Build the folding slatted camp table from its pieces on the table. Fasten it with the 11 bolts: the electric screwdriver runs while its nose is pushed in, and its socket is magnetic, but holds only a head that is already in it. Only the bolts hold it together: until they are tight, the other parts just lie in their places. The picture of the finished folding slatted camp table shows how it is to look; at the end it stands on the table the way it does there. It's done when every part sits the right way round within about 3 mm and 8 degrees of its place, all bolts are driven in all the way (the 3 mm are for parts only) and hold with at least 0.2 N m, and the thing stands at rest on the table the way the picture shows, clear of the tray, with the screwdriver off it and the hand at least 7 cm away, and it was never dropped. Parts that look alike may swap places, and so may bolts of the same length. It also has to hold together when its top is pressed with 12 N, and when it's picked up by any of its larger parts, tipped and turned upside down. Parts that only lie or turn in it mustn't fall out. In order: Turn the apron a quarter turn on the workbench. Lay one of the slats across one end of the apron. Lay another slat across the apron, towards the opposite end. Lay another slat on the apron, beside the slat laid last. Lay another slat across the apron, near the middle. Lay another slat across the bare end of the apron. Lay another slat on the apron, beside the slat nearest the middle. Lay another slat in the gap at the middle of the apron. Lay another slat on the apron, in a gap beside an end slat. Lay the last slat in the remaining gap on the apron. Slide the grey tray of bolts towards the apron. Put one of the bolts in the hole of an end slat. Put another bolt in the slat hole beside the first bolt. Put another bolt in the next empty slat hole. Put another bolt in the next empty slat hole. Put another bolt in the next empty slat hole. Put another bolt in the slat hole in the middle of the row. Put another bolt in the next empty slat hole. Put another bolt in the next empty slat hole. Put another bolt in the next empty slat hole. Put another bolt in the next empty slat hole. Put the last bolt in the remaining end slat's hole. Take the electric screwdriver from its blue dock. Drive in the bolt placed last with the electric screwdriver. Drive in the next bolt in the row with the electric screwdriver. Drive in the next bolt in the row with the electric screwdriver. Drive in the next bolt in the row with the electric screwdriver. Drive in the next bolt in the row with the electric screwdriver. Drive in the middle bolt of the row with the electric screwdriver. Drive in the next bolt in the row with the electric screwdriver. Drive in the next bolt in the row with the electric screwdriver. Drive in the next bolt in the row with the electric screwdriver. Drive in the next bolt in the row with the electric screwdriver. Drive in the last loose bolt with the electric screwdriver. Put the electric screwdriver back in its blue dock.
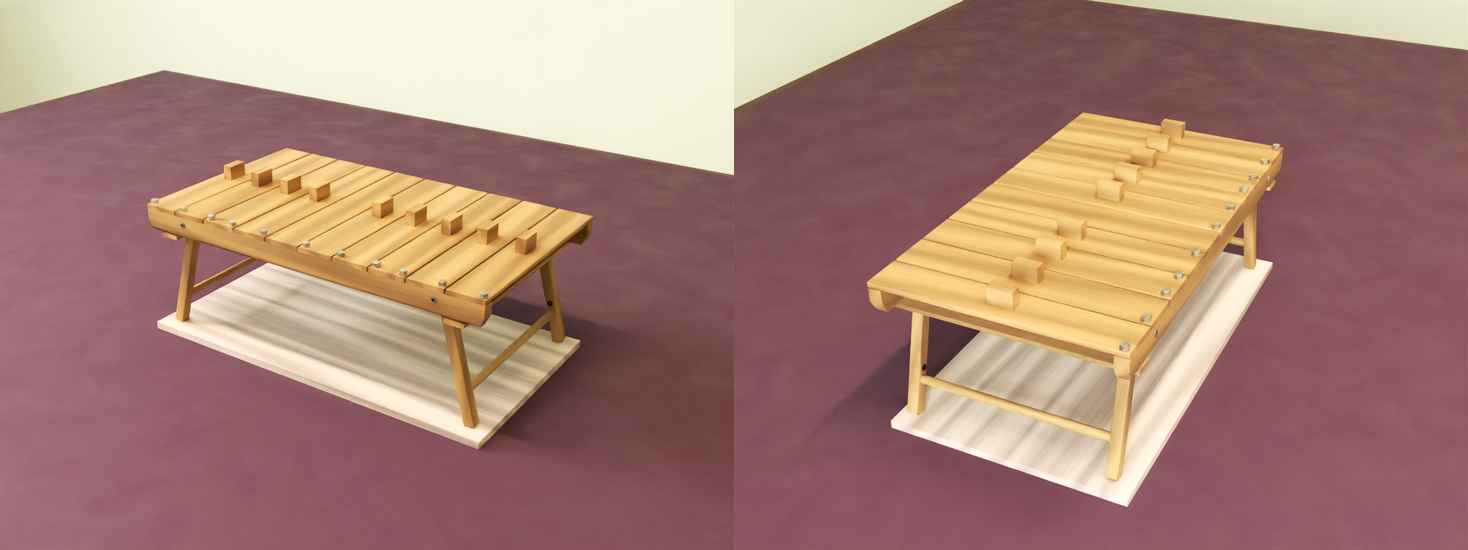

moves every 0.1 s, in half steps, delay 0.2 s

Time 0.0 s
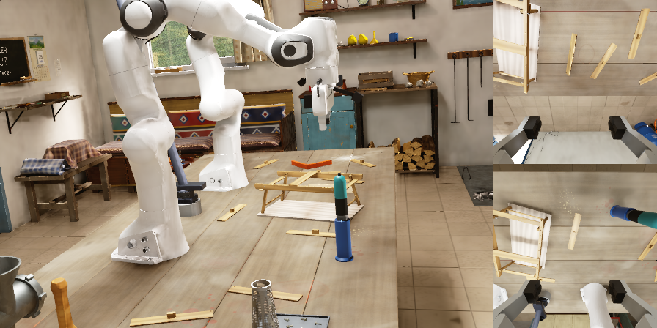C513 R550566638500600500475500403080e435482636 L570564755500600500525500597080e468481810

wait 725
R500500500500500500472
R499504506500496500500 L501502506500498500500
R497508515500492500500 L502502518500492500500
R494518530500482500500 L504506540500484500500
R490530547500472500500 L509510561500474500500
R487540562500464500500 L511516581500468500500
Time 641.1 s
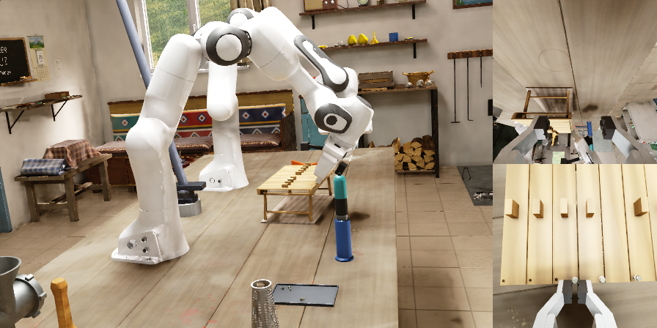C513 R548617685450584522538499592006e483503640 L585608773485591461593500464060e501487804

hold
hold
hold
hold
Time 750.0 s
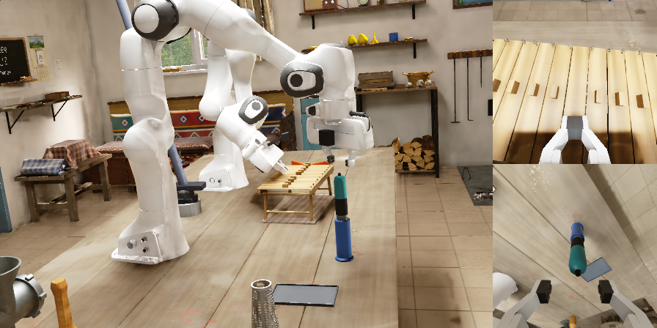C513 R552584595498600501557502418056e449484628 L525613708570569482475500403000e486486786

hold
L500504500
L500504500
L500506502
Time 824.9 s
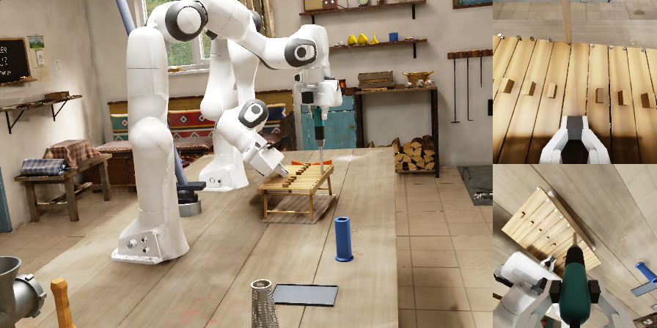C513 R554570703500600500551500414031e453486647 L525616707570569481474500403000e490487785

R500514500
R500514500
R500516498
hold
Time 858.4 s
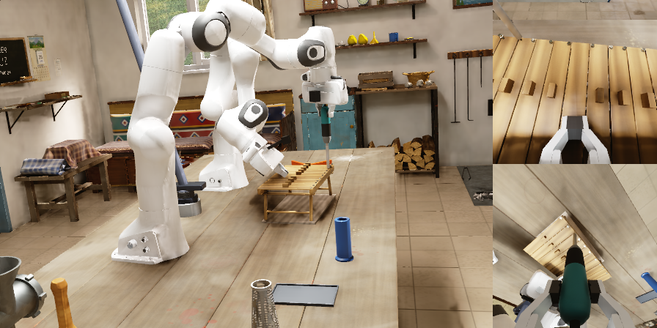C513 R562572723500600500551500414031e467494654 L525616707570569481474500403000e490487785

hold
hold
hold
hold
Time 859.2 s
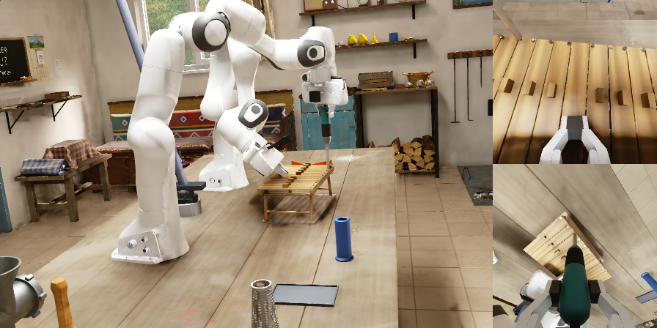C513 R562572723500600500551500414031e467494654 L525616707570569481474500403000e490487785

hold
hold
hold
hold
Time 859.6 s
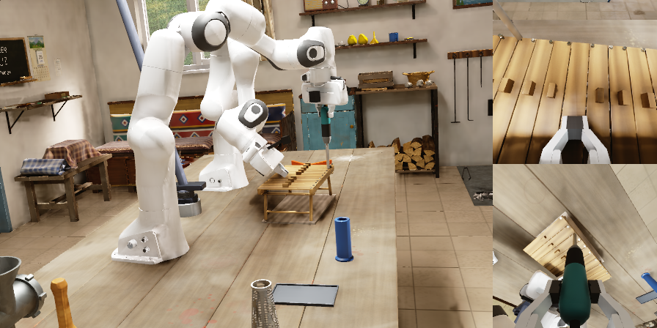C513 R562572723500600500551500414031e467494654 L525616707570569481474500403000e490487785

hold
hold
R500512500
hold
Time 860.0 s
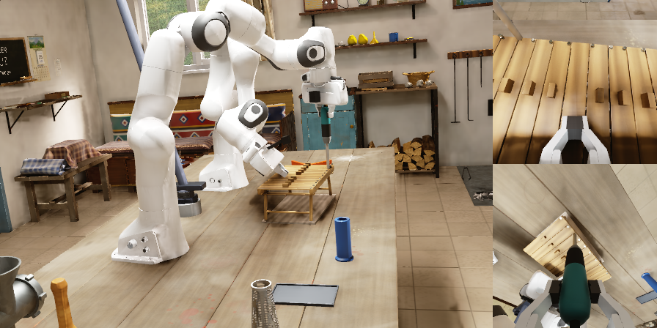C513 R562572723500600500551500414031e467494654 L525616707570569481474500403000e490487785

R500512498
hold
hold
hold
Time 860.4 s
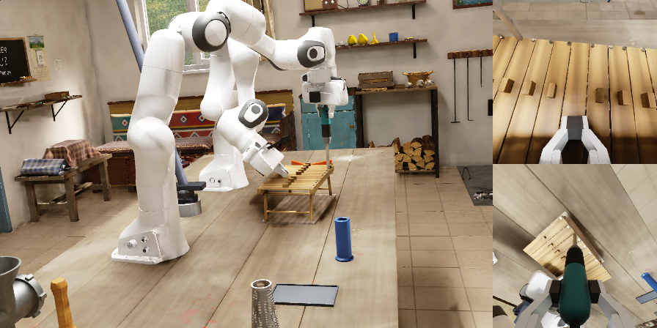C513 R562572723500600500551500414031e467494654 L525616707570569481474500403000e490487785

hold
hold
hold
hold
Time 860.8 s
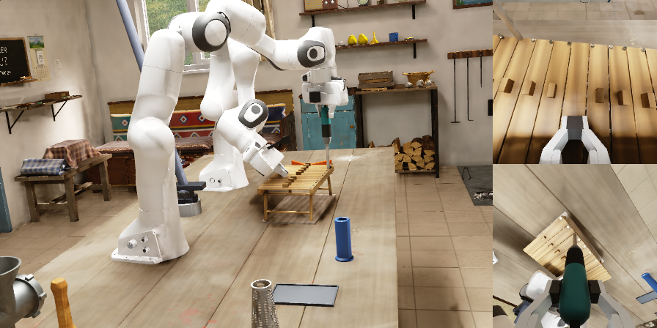C513 R562572722500600500551500414031e467494654 L525616707570569481474500403000e490487785

R498512500
hold
hold
hold
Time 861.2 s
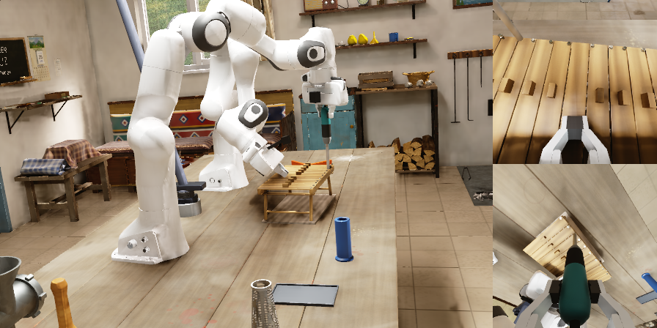C513 R562573723500600500551500414031e467494654 L525616707570569481474500403000e490487785

hold
hold
hold
hold
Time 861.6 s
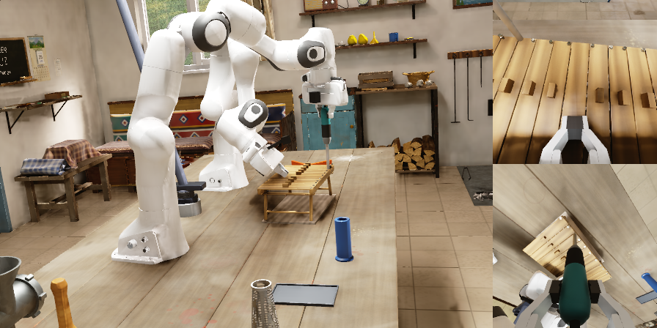C513 R562573723500600500551500414031e467494654 L525616707570569481474500403000e490487785

hold
hold
hold
hold
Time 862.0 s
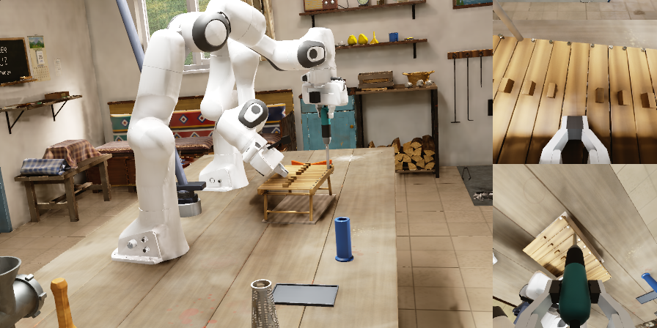C513 R562573723500600500551500414031e467494654 L525616707570569481474500403000e490487785

hold
hold
R500510498
hold
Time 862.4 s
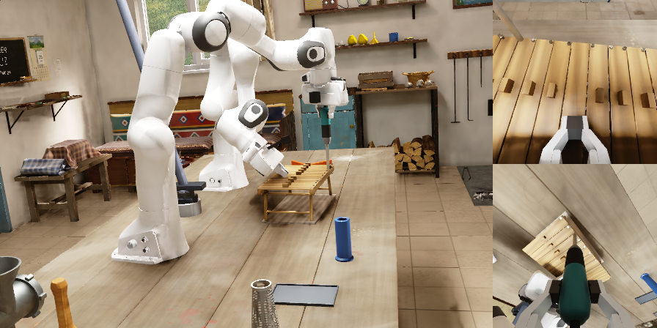C513 R562573723500600500552500415031e467494654 L525616707570569481474500403000e490487785

R498504498
R498494498
hold
R500506500
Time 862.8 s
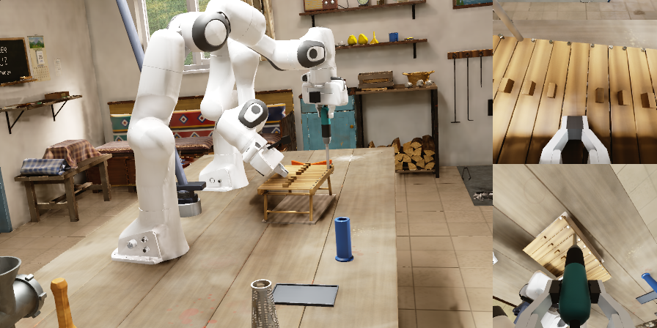C513 R562573722500600500551500414031e467494654 L525616707570569481474500403000e490487785

R500512500
R500514500
R500512498
hold
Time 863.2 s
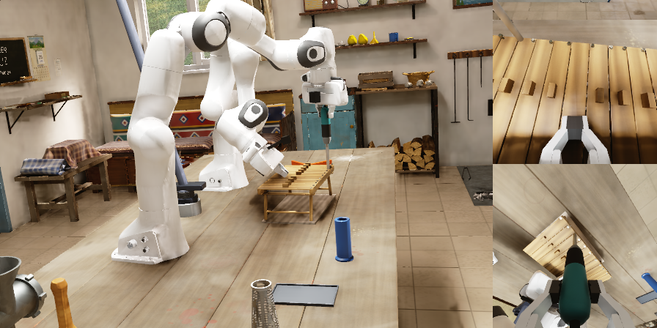C513 R562573722500600500551500414031e467494654 L525616707570569481474500403000e490487785

R500506498
R498496500
R498486500
R500478502
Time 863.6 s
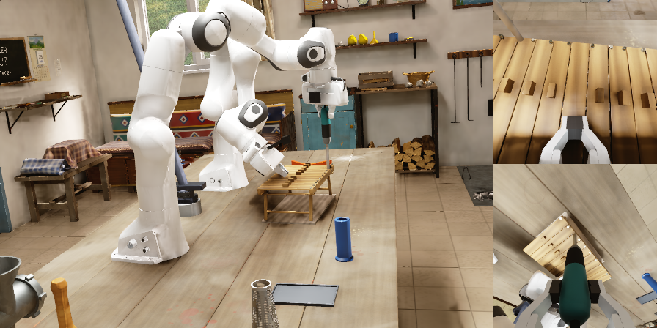C513 R562572722500600500551500414031e467494654 L525616707570569481474500403000e490487785

R505472513
R512480528
R514492536
R513496530
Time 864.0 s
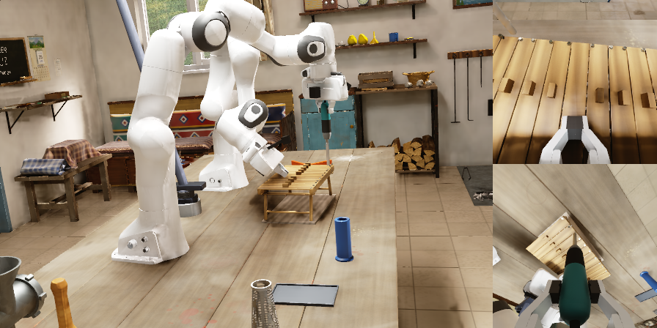C513 R563568724500600500551500414031e467494654 L525616707570569481474500403000e490487785

R506496519
R502498508
hold
hold
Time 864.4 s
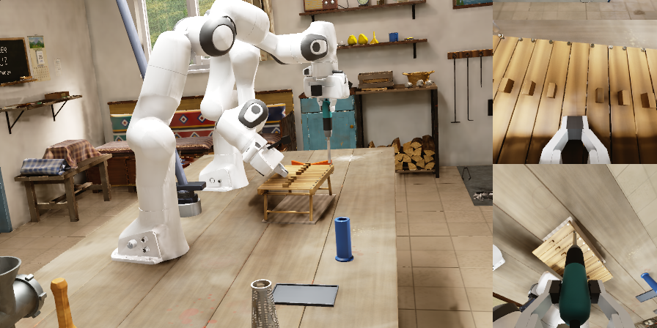C513 R565568730500600500551500414031e471497657 L525616707570569481474500403000e490487785

hold
hold
hold
hold
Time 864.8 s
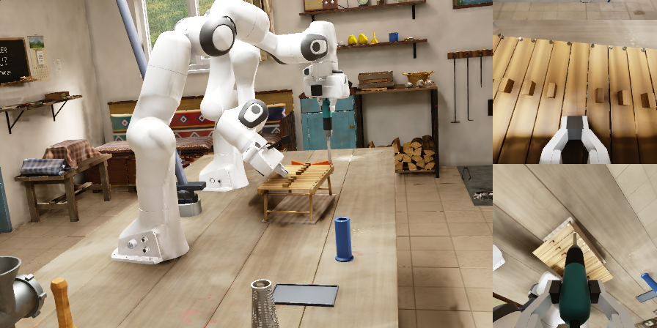C513 R565568730500600500551500414031e471497657 L525616707570569481474500403000e490487785

hold
hold
hold
hold
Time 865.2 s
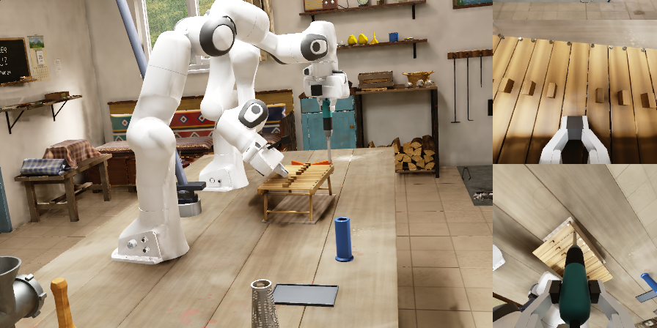C513 R565568730500600500551500414031e471497657 L525616707570569481474500403000e490487785

hold
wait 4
R500500502
R500504502
R500508502
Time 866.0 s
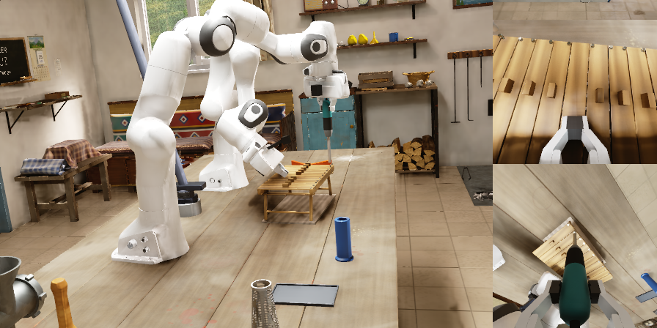C513 R565568730500600500551500414031e471497657 L525616707570569481474500403000e490487785

R502508502
R502508502
R500508502
R500508500
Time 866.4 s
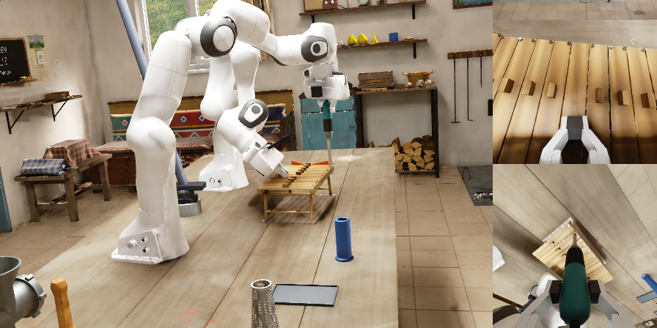C513 R565569730500600500551500414031e471498658 L525616707570569481474500403000e490487785

R500508500
R500510500
R500514500
R500516500
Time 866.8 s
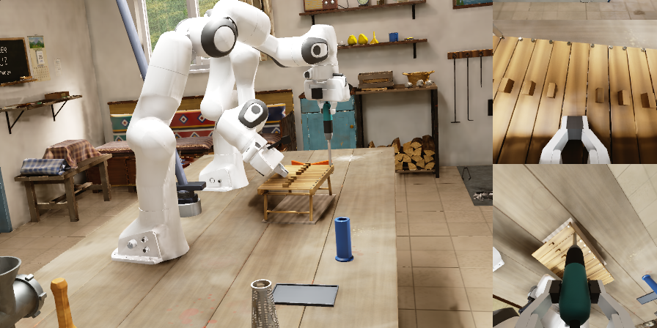C513 R565570730500600500551500414031e471498658 L525616707570569481474500403000e490487785

hold
R500514500
hold
hold
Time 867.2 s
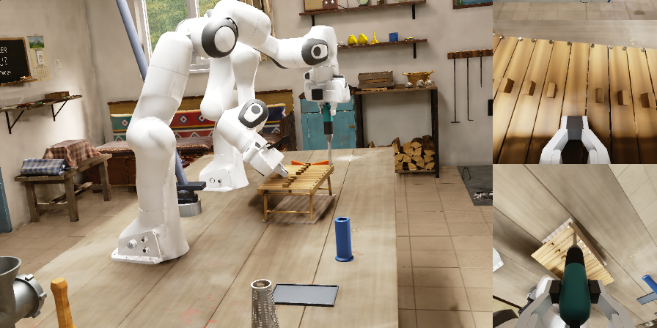C513 R565571730500600500551500414031e472498658 L525616707570569481474500403000e490487785

hold
hold
hold
R500512500
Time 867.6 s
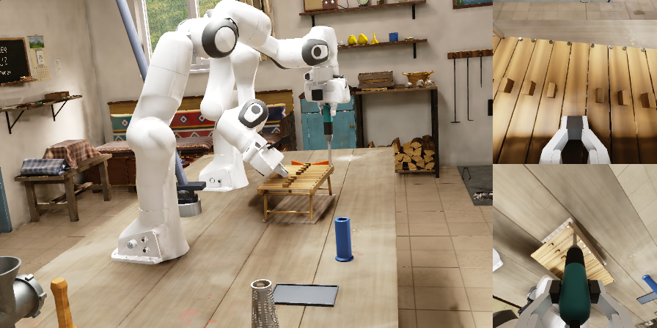C513 R565572730500600499551499414031e472498658 L525616707570569481474500403000e490487785

hold
hold
hold
hold
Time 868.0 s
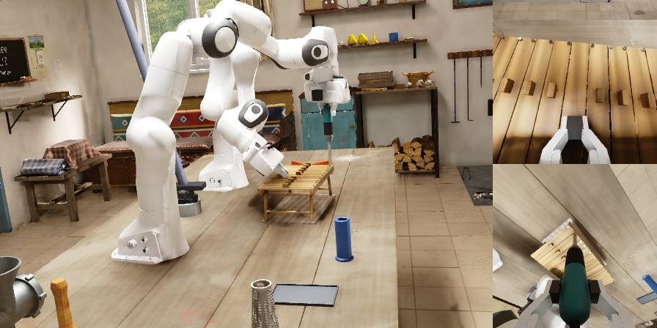C513 R565572730500600499551500414031e472498658 L525616707570569481474500403000e490487785

hold
hold
hold
hold
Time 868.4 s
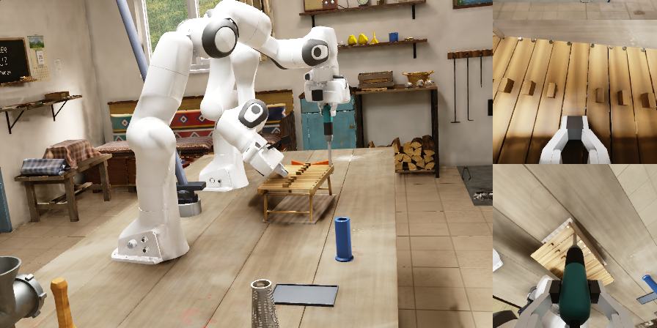C513 R565572730500600499551500414031e472498658 L525616707570569481474500403000e490487785

hold
hold
hold
R500510500
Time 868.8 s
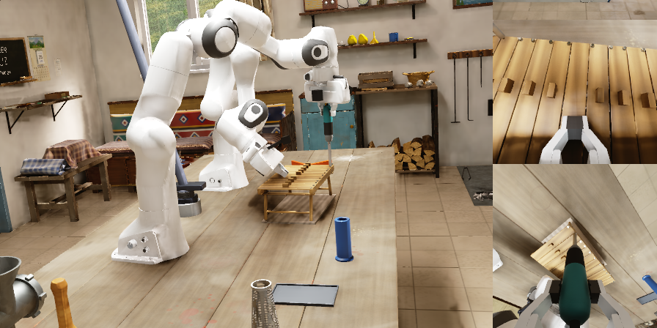C513 R565572730500600499551500414031e472498658 L525616707570569481474500403000e490487785

hold
hold
R500510500
hold
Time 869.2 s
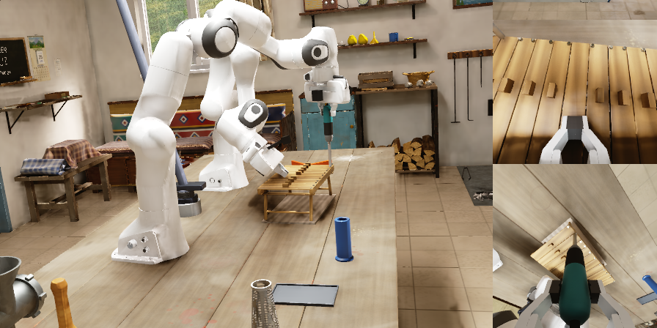C513 R565572730500600499551500414031e472498658 L525616707570569481474500403000e490487785

hold
hold
R498510500
hold
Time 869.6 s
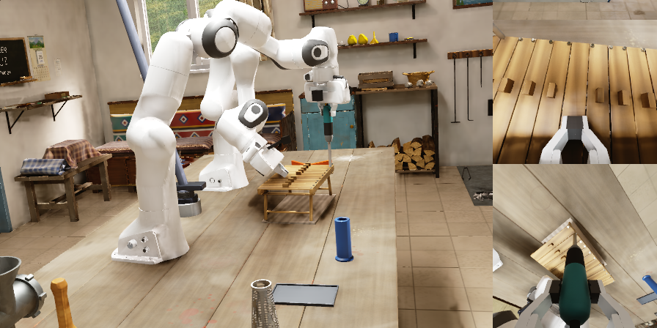C513 R565572730500600499551500414031e472498658 L525616707570569481474500403000e490487785

R500510500
hold
hold
hold
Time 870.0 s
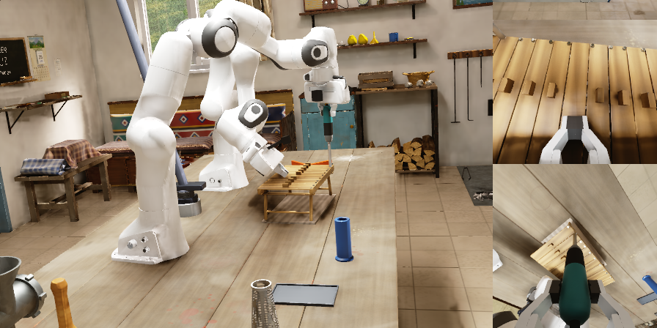C513 R565572730500600499551499414031e472498658 L525616707570569481474500403000e490487785

hold
hold
hold
hold
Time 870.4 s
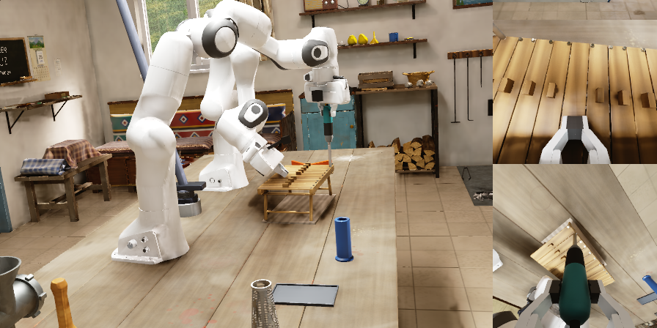C513 R565573730500600499551500414031e472498658 L525616707570569481474500403000e490487785

R500510500
hold
hold
hold
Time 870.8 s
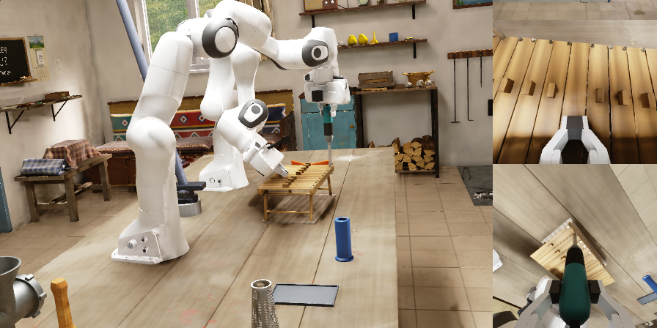C513 R565573730500600499551500414031e472498658 L525616707570569481474500403000e490487785

hold
R500510500
hold
hold
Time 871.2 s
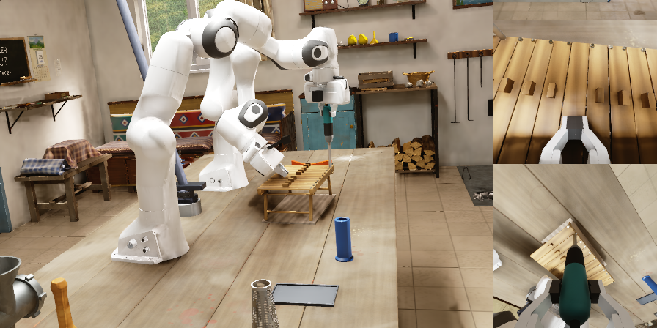C513 R565573730500600499552500415031e472498658 L525616707570569481474500403000e490487785

hold
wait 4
R498506500
R498494500
R498494500
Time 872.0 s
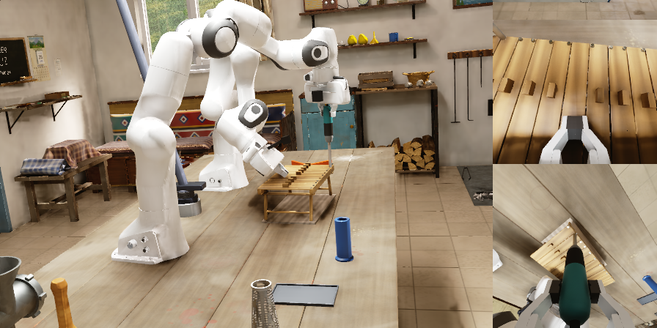C513 R565573730500600499551500414031e472498658 L525616707570569481474500403000e490487785

R500506500
R500510500
R500514500
R500514500
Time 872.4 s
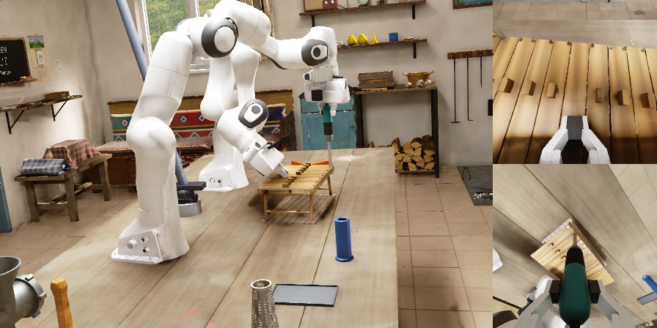C513 R565572730500600499551499414031e472498658 L525616707570569481474500403000e490487785

hold
R500506500
R500498500
R498488502
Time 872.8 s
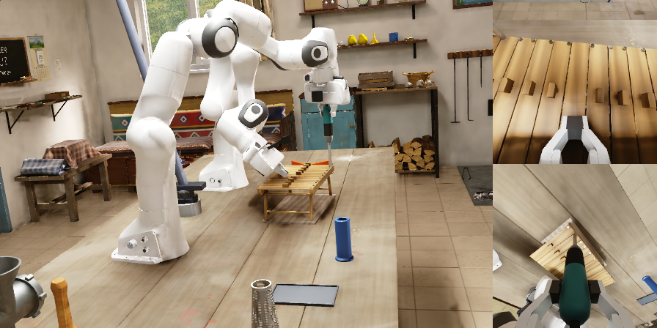C513 R565573730500600499551500414031e472498658 L525616707570569481474500403000e490487785

R498480502
R502474510502500500500
R507476525504500499500
R509490531502500498500
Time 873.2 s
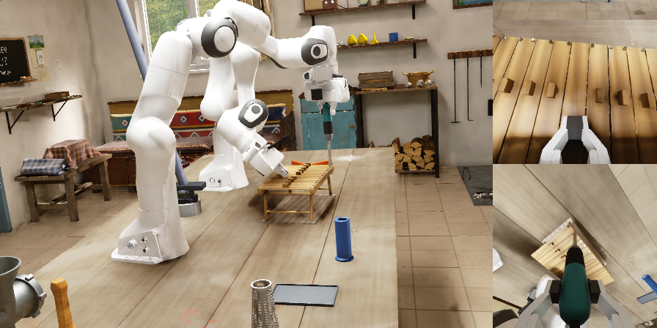C513 R565570731500600500551500414031e471498658 L525616707570569481474500403000e490487785

R506496529
R507494521502500498500
hold
hold
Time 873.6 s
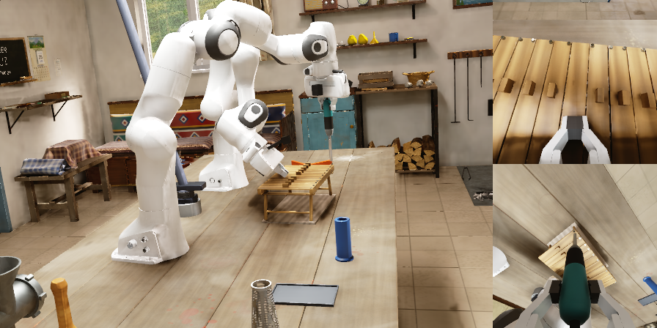C513 R567568736502600501551500414031e473500660 L525616707570569481474500403000e490487785

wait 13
R500500500
R500504500
R502508500
R502510500
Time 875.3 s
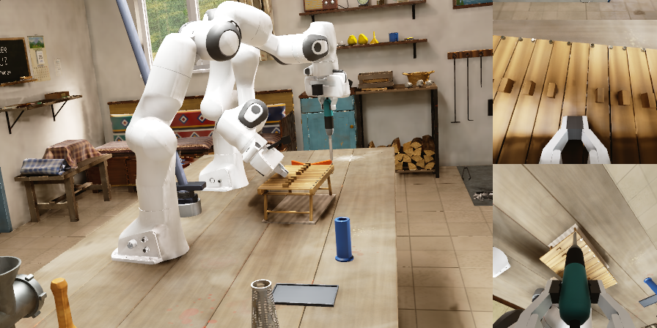C513 R567568737502600501551500414031e474500661 L525616707570569481474500403000e490487785

R502510500
R500508500
R500508500
R500508500
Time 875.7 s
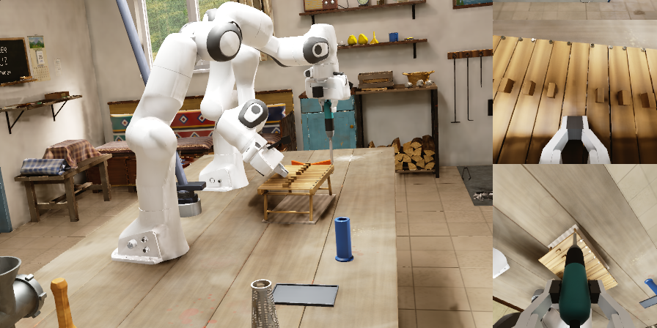C513 R567570737502600501551500414031e474501661 L525616707570569481474500403000e490487785

R500508500
R500512500
R500514500
R502514500
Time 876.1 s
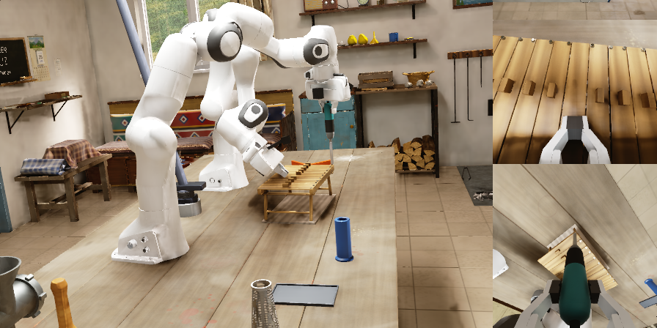C513 R567571737502600501551500414031e474501661 L525616707570569481474500403000e490487785

R500514500
hold
R500512500
hold
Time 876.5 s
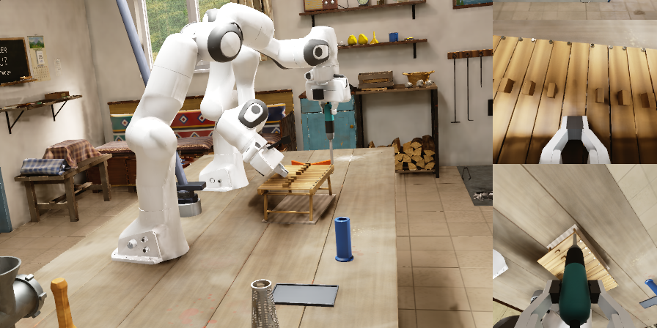C513 R567572737502600501551500414031e475501661 L525616707570569481474500403000e490487785

hold
hold
R500512500
hold
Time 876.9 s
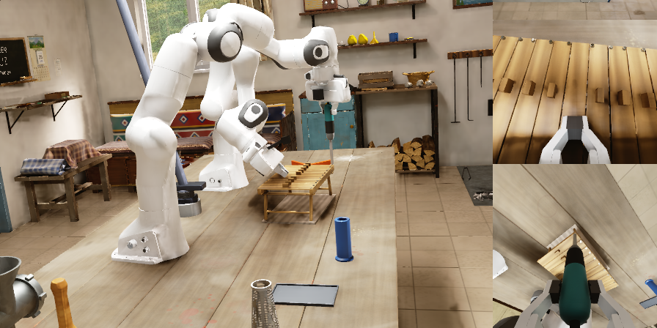C513 R567572737502600501551500414031e475501661 L525616707570569481474500403000e490487785

hold
hold
R500512500
hold
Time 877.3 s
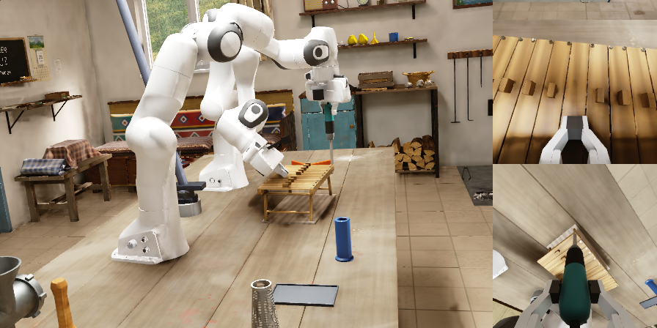C513 R567572737502600501551500414031e475501661 L525616707570569481474500403000e490487785

hold
hold
hold
hold
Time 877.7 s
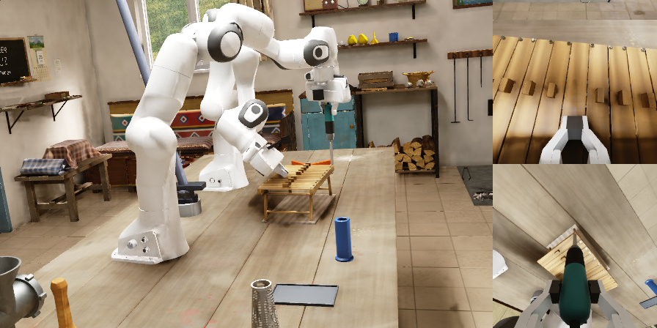C513 R567572737502600501551500414031e475501661 L525616707570569481474500403000e490487785

R500512500
hold
hold
R500512500
